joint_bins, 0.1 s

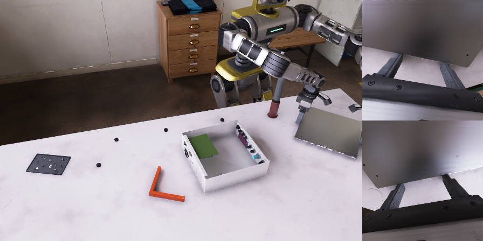R joints 93 4 -119 96 -87 63 59, 353 21 775, -5 -3 -100, 51 -86 0, 84. L joints 82 16 -105 48 -87 71 -117, 590 161 777, 4 2 -100, -51 86 0, 84. Torso joints 364. Base. Camera 1049 -1041 1710, -66 38 -65, 50 87 0

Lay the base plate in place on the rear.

128 129 128 130 127 128 129 195 129 127 129 124 129 130 125 195 128 128 128 128
